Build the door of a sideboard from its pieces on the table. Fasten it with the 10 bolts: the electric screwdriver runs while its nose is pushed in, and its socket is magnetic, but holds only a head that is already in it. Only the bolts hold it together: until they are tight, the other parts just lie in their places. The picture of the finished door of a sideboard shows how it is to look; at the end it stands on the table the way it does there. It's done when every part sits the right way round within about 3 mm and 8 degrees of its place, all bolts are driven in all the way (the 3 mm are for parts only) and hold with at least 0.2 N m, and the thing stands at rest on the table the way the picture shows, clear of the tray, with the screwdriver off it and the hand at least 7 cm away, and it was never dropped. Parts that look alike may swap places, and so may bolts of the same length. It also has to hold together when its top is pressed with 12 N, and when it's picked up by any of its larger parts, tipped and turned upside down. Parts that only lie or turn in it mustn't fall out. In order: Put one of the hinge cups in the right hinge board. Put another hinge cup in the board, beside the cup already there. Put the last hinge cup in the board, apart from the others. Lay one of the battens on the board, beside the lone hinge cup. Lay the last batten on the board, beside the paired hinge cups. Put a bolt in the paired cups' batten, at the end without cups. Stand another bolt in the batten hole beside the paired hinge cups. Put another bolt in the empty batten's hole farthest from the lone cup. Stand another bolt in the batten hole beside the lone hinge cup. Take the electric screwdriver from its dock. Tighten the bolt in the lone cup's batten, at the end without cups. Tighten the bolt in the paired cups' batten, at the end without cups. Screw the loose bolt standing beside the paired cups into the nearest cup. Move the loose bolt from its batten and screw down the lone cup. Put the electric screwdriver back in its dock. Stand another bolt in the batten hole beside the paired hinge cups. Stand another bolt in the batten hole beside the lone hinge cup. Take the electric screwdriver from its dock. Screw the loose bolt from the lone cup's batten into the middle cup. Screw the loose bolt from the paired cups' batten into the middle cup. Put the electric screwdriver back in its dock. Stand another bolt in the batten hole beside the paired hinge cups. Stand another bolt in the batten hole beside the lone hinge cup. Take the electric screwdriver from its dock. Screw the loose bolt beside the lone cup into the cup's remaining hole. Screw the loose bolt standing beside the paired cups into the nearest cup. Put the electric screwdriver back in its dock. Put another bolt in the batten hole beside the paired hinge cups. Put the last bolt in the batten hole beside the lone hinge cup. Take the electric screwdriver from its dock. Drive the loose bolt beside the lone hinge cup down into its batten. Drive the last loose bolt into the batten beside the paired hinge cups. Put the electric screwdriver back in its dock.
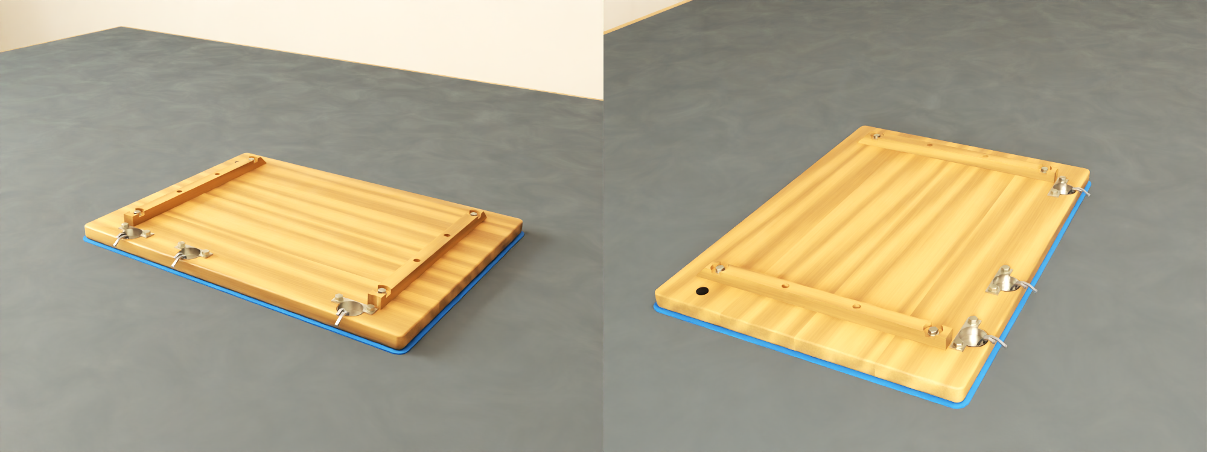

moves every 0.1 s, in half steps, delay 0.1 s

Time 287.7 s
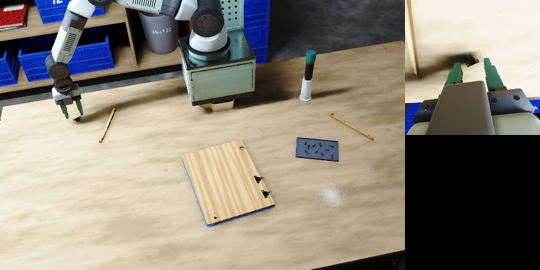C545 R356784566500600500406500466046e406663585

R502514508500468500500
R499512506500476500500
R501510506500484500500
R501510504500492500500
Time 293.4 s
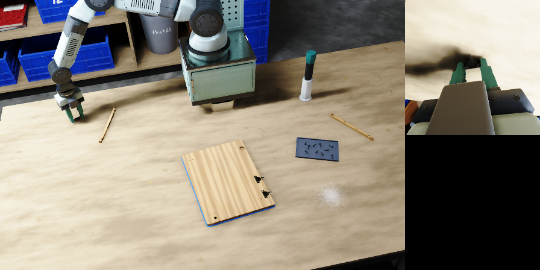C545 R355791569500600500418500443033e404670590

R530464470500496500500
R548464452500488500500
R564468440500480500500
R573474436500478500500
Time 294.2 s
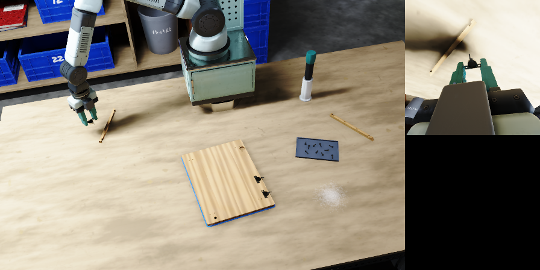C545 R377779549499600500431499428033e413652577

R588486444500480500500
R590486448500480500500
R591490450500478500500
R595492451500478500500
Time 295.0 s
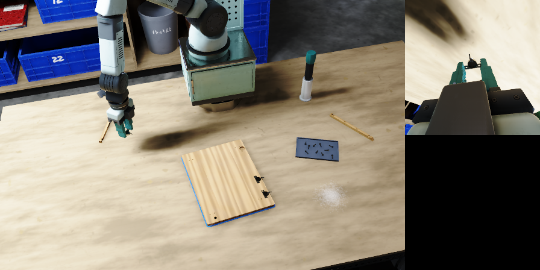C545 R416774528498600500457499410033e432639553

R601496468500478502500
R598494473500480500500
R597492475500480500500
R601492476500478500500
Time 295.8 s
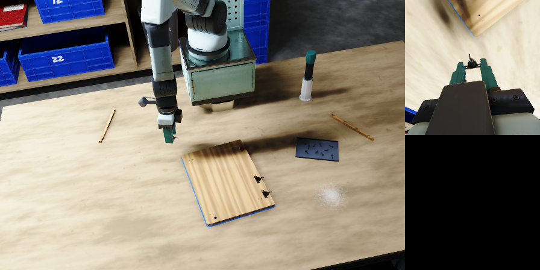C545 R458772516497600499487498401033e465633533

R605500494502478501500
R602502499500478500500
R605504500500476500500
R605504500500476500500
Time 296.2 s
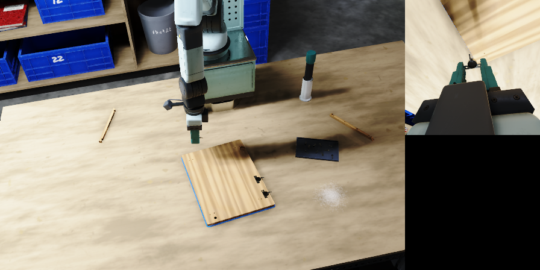C545 R479772515496600499503499400033e485633528

R604506504502476501500
R599506510500478502500
R593508511500478500500
R582512509500482500500
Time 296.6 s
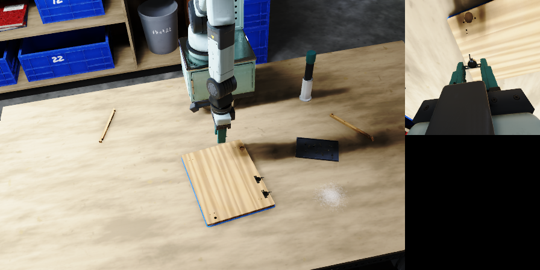C545 R501773515495600499520500402033e505634529

R570516508502486500500
R555518508
R540518505
R521514501
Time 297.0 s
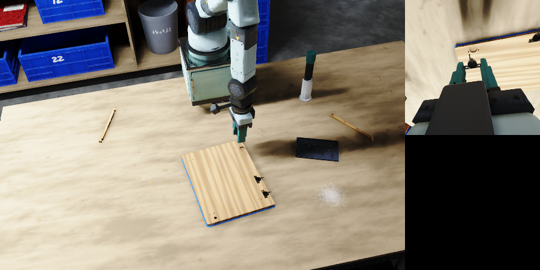C545 R516776517495600499530501405033e518636530

R511510502
R504506501
hold
hold
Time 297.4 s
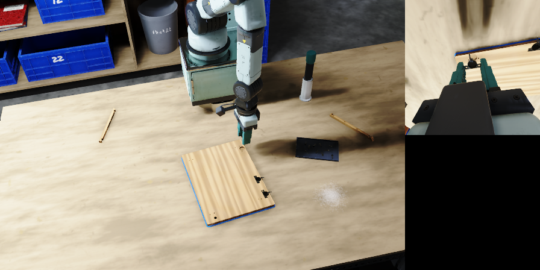C545 R519778517495600499530500405033e521639529

hold
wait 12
R498504499499500502500
R496512499499500504500
R491522498497500507500
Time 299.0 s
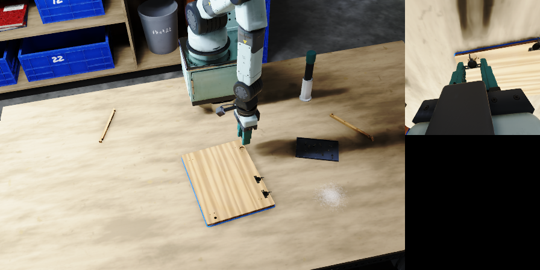C545 R519779517494600498530500405033e522639529

R489532496496500511500
R486532495495500514500
R488530494496500511500
R493520496497500507500
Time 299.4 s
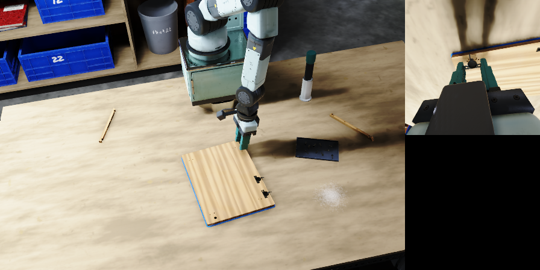C545 R516785517486599496530500405033e532646529

R495512497497500505500
hold
hold
hold
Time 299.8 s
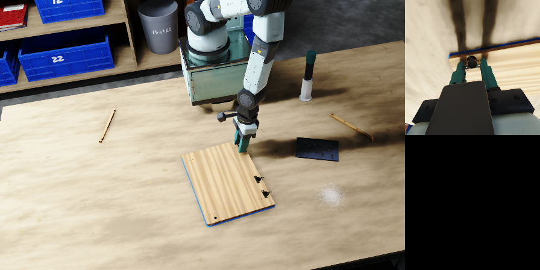C545 R516787516484599495530500405033e537649530

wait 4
R502502500
R502504501
R502504501
hold
R502502500
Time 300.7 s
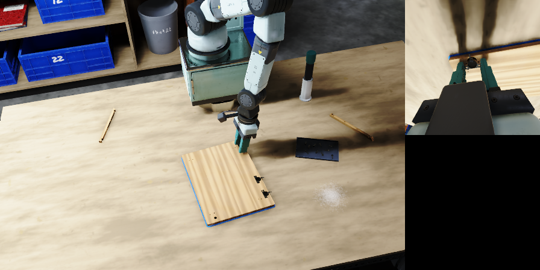C545 R516788516484599495530500405033e538650530

R502502501
R502502501
R502502501
hold
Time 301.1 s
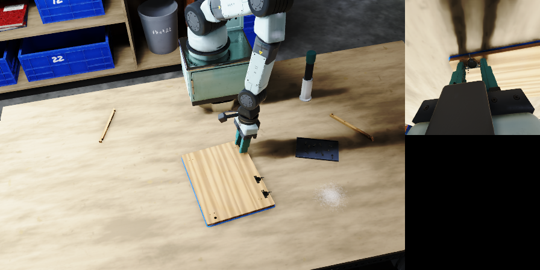C545 R517788516484599495530500405033e538650530

R502502501
hold
R500504500
hold
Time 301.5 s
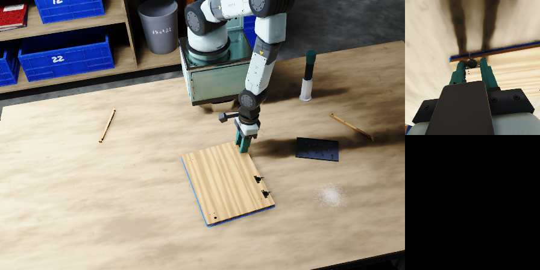C545 R517788517483598495530500405033e539651530

hold
hold
hold
R502500500
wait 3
R502500500501500498500
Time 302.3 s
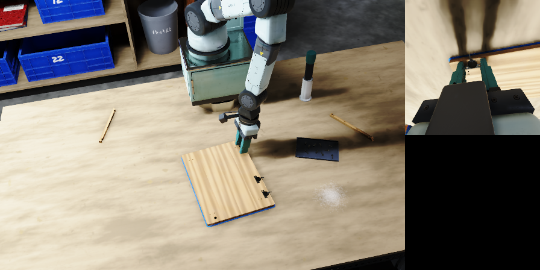C545 R517789516483598495530500405033e539651530

R502502500502500491500
R500502500503500487500
R500502500505500485500
R500502500506500482500
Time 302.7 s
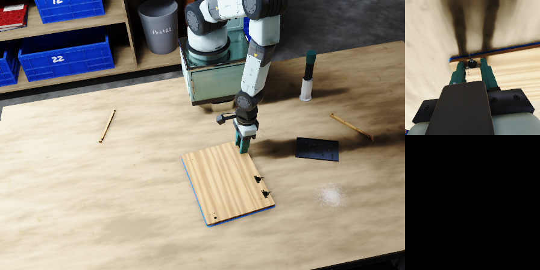C545 R517789516489599497530500405033e534650527

R500502500508500480500
R500502500508500480500
R500502500506500480500
R500504500504500483500
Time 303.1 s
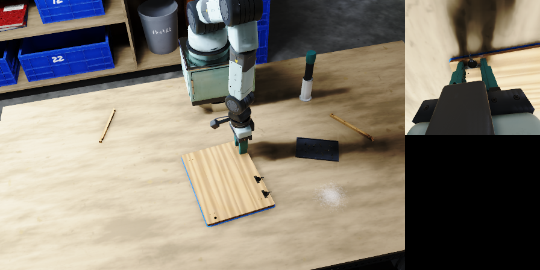C545 R517789516504600502530500405033e517649519

R500504500504500489500
R500504500
R500504500499500506500
R500504500496500511500
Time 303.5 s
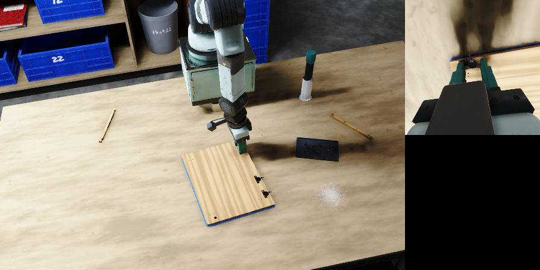C545 R517789516509600503530500404033e508649517

R500502500497498513500
R500502500496500509500
hold
R500502500500500502500
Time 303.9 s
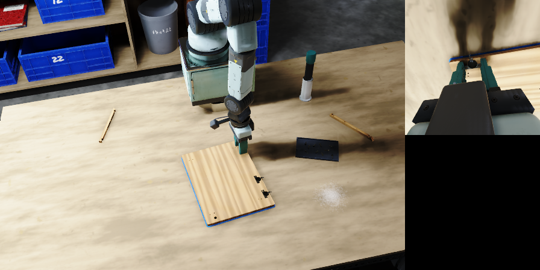C545 R517789516502600500530500405033e516649519

hold
R500502500500500500500
hold
hold
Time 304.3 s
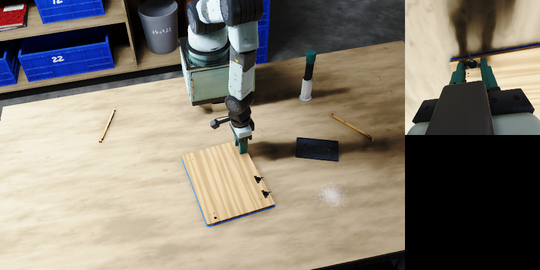C545 R517789516502600501530500405033e517649519

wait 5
R500498500
R498496500
hold
R500500500500500500514
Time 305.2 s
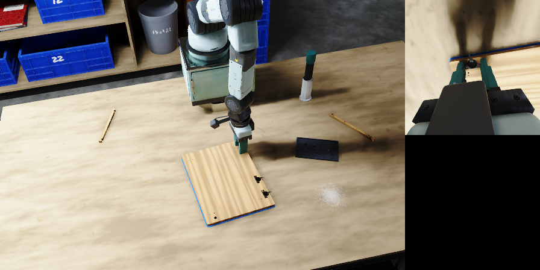C545 R517789516502600501530500405033e517649519

R500500500500500500506
hold
hold
hold
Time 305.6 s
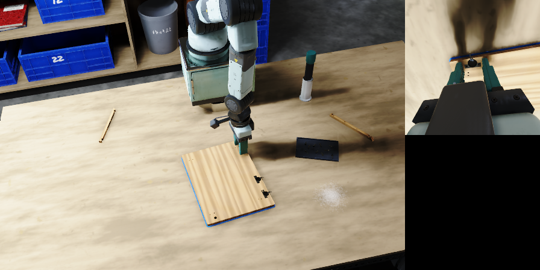C545 R517789516502600501530500405039e516649519

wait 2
R500498500
hold
R500496500499500502500
R502494500
R502492500499500502500
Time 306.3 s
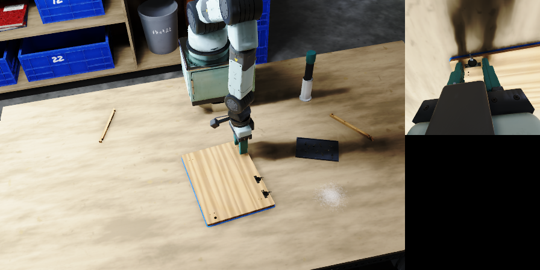C545 R517788516502600500530500405039e517648520

R500494502
R500498502500500502500
R500500500
hold
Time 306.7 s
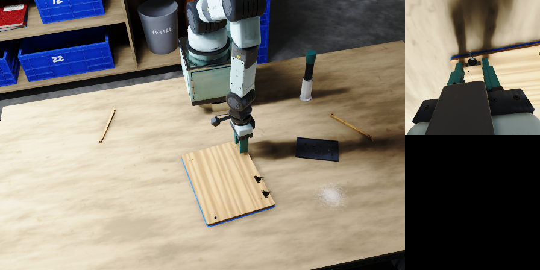C545 R517787517500600500530500405039e519647521

R500500500500500500480
hold
hold
hold
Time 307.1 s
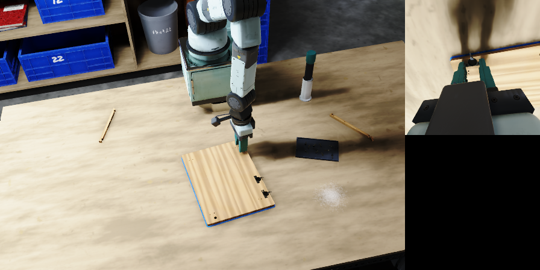C545 R517787516500600500530500405021e519647521

hold
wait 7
R500504500
R500506500
R500508500
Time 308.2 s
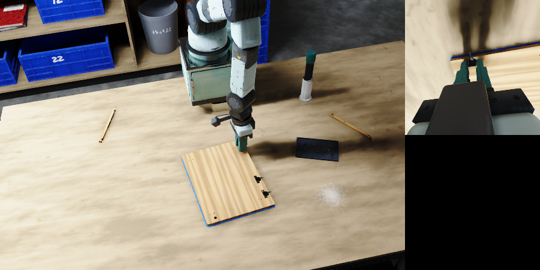C545 R517788517500600500530500405019e519647521

R500506500
R500504500
hold
R500502500
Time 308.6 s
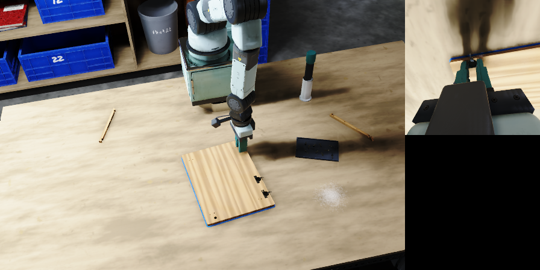C545 R517789517500600500530500405019e520649521

hold
hold
R500502498
hold
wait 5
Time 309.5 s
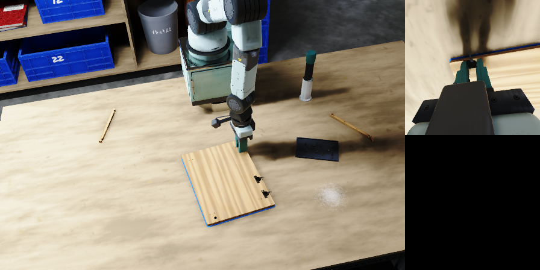C545 R517789516500600500530500405018e520649520

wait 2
Re511502504
hold
R500504500
R500506500
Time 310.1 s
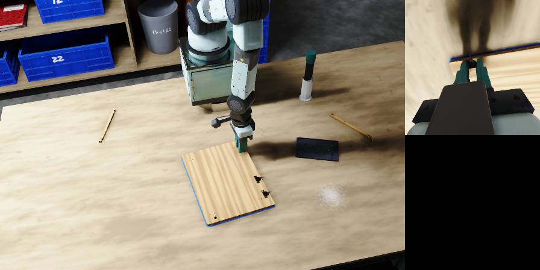C545 R517789516500600500530500405019e521649521

hold
R500508500
hold
hold
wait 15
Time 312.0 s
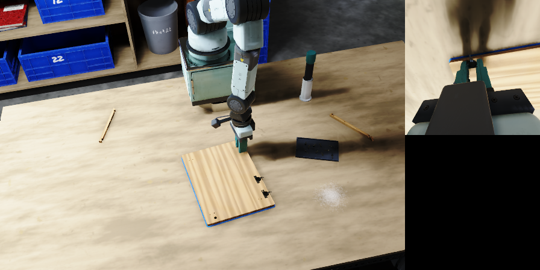C545 R517789516500600500530500405019e521649521

hold
hold
hold
hold
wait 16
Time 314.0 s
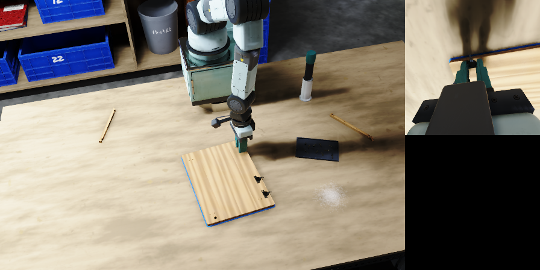C545 R517789516500600500530500405019e521649521

hold
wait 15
R500502500
R500488500
R493472497
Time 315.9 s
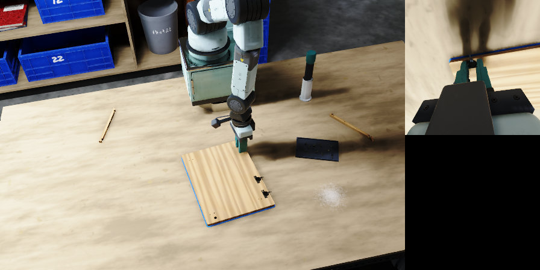C545 R517789516500600500530500405019e521649521

R476460495
R453460493
R428466492500502500500
R410472494500504500513
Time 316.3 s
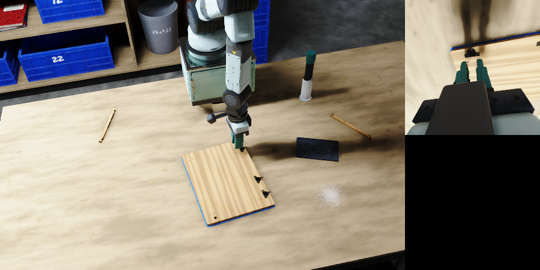C545 R510781515500600500530500405019e508641523

R399476497
R399480499500502500500
R398484501500504500500
R396488504
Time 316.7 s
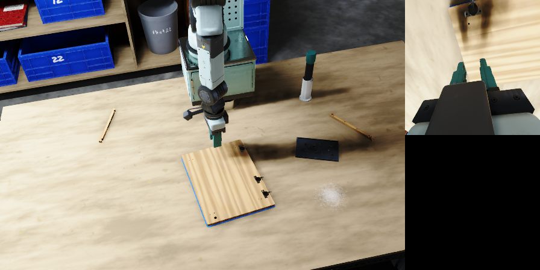C545 R492777515500600500528500404032e492637524

R394488511500502502500
R397488516500502502500
R396490520500504500500
R397494524
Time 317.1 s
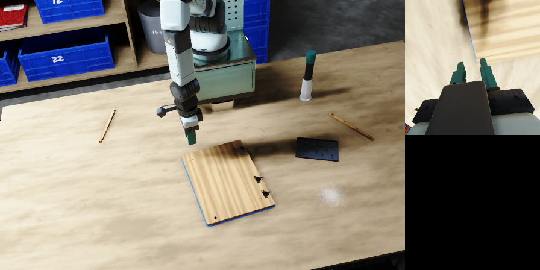C545 R467774517500600500526500403032e464635532

R398496528500504500500
R400496530
R399496534
R402498537500502500500
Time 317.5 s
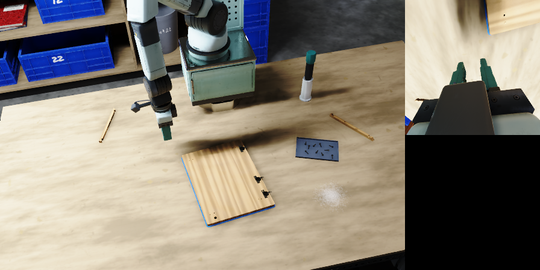C545 R448773523500600500524500403032e448635542

R402498539500504500500
R406498545
R407500551500502502500
R408504554500502502500
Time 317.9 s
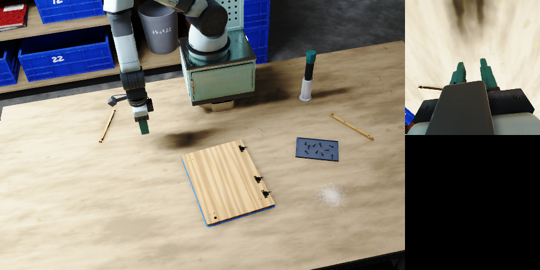C545 R428773531501600500522500402032e431637559

R413506557500504500500
R416506561
R420508562
R427510558499502502500
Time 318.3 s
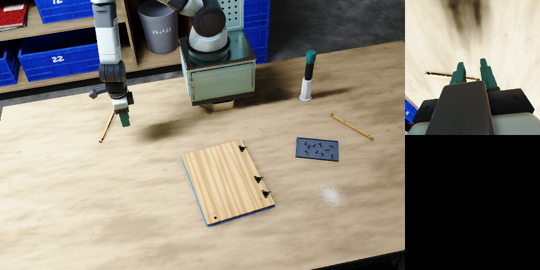C545 R410774543500600500520500402032e421641576

R437512554
R451516544500502500500
R462518538
R475518526
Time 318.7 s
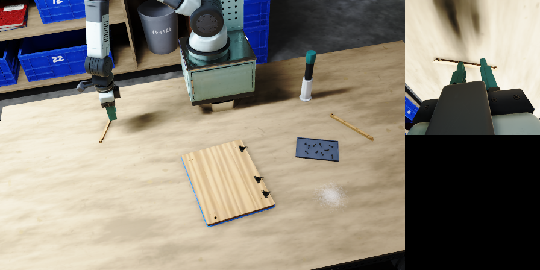C545 R396776555500600500519500402032e416646588

R485516516
R496512507
hold
hold
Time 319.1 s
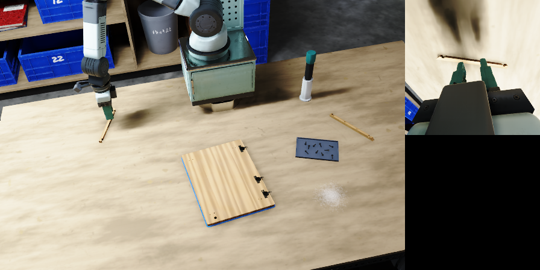C545 R393780559500600500519500402032e413649591

hold
hold
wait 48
R500500502500502500494
R500500502500508500500
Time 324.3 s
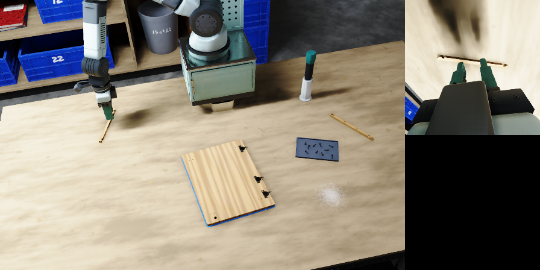C545 R393780559500600500519500402032e413649591

R499502504500516500500
R499502504500526500505
R499502504500536500500
R497502507500548500500
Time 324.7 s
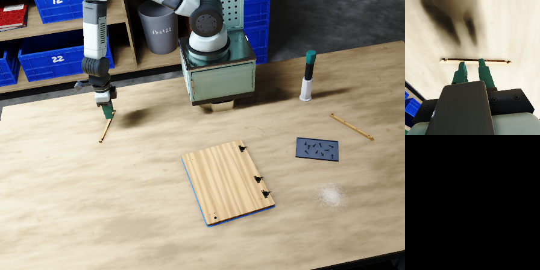C545 R393780560500600500504500400026e414648590

R498502509500556500500
R496502511500560500500
R498504509500562500500
R496504511500562500500
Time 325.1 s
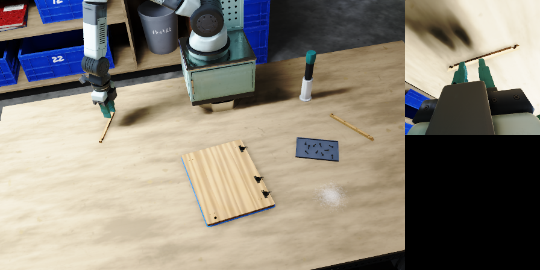C545 R392781562500600500464500407026e415647587

R498506509500560500500
R496506511500562500500
R496508511500562500500
R496508511500562500500
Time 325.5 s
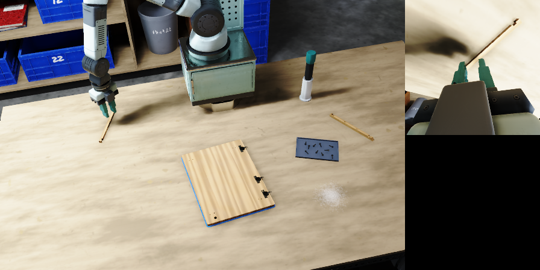C545 R392782564500600500426500432026e415647583

R496508511500562500500
R496510511500562500500
R497512513500560500500
R498514511500558500500
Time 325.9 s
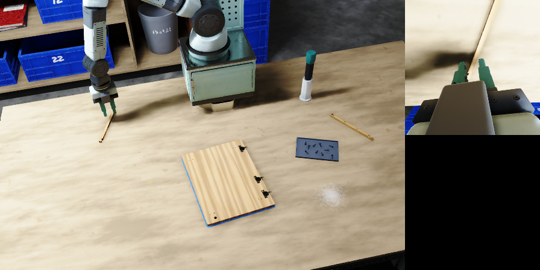C545 R391784566500600500404500472026e415648580

R498516509500552500500
R498518509500546500500
R496520509500538500500
R497524507500522500500
